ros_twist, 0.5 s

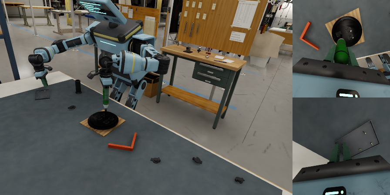R 524 -297 816, -13 12 -98, 71 70 -1, 12. L 491 353 969, -1 -1 -100, -50 -87 2, 33. Base. Camera 1107 1060 1466, -73 -50 -47, -61 79 10

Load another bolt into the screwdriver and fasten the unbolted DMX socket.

right_twist: {linear: {x: 0.000, y: 0.000, z: 0.000}, angular: {x: 0.00, y: 0.00, z: 0.00}}
right_gripper: {position: 0.012}
left_twist: {linear: {x: 0.001, y: -0.001, z: -0.009}, angular: {x: 0.00, y: 0.00, z: 0.00}}
left_gripper: {position: 0.000}
cmd_vel: {linear: {x: 0.000, y: 0.000}, angular: {z: 0.000}}
